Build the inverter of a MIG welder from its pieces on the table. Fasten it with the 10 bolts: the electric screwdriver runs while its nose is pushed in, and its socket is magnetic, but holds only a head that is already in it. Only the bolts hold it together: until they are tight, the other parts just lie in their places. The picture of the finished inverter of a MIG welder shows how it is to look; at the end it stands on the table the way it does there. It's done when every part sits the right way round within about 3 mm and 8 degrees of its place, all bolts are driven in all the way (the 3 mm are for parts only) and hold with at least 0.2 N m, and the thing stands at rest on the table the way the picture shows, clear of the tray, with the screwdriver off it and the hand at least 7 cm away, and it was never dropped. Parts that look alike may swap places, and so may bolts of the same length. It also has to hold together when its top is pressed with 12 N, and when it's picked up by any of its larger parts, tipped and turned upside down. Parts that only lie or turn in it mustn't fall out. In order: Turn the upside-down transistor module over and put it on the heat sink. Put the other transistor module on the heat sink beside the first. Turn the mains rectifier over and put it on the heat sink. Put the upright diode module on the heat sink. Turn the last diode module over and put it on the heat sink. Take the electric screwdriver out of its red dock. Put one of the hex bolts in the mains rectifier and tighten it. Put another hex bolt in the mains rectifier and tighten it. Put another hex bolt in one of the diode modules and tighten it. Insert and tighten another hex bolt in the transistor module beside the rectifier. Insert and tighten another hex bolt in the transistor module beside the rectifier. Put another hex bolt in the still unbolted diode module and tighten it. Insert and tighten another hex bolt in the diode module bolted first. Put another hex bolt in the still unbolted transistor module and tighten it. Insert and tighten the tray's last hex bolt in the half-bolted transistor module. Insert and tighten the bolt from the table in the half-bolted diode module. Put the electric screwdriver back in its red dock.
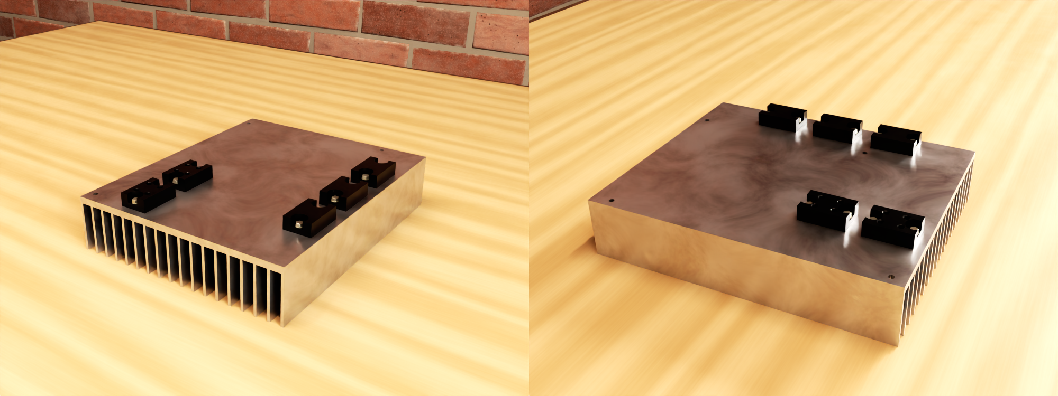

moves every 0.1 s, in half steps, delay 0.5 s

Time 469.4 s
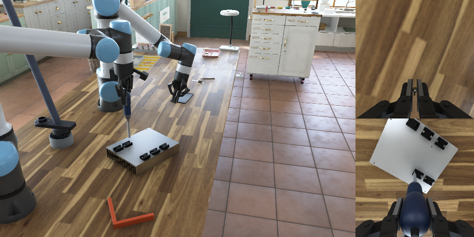C527 R449632548500600499476499403034 L498679650471594482406469489006

L498486393462524514500
L497488395462522512500
L495488394462520512500
L493488394460520512500
L492494392459518509500
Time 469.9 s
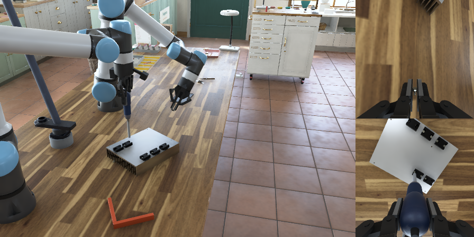C527 R449632548500600499476499403034 L496676619452582468412458524006

L492496390459516509500
L494492392459514509500
L496488390457514509500
L496488392457512507500
L495490396457510507500
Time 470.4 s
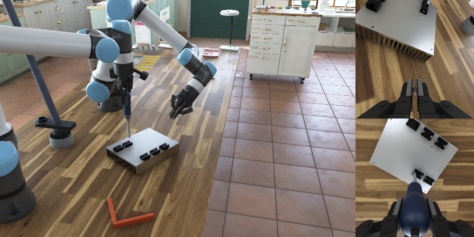C527 R449632548500600499476499403034 L495672590436563455425463555006

L494494400459508507500
L490500410464506506500
L484508427472504504500
L481516449481502504500
L482518469
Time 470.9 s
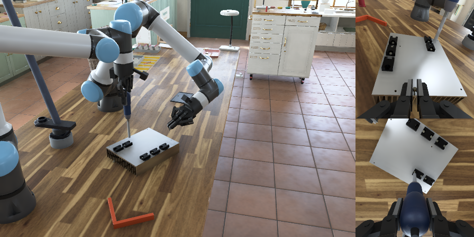C527 R449632548500600499476499403034 L493669561425540446437483575006

L489516485
L495510495
hold
hold
hold
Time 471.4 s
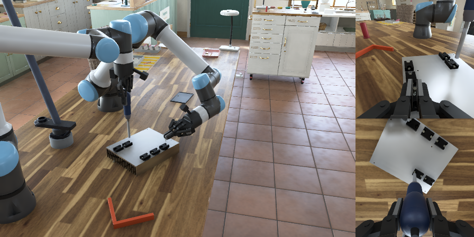C527 R449632548500600499476499403034 L489670541421523443441500581006

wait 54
L497500497
L489502493
L488506491
L489512493
L493514496
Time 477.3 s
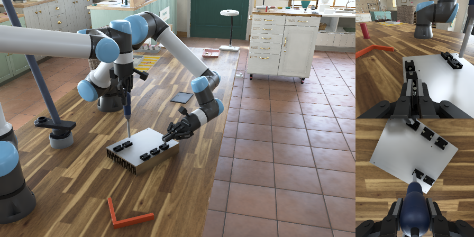C527 R449632548500600499476499403034 L488672540421522442441500581006

L498510500
L500508500
L500506502
L500504502
L502502498
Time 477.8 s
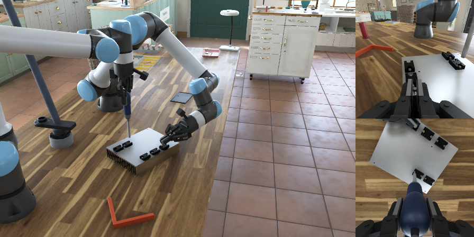C527 R449632548500600499476499403034 L485674539421522442441500581006

L500502498
L496502499
hold
L498502502
hold
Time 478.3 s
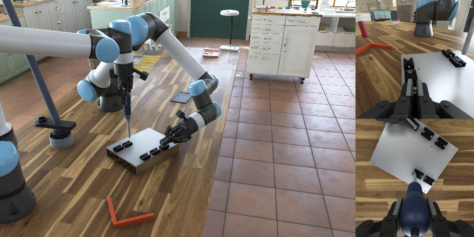C527 R449632548500600499476499403034 L485676539421522442441500581006

L500504500
hold
hold
hold
hold
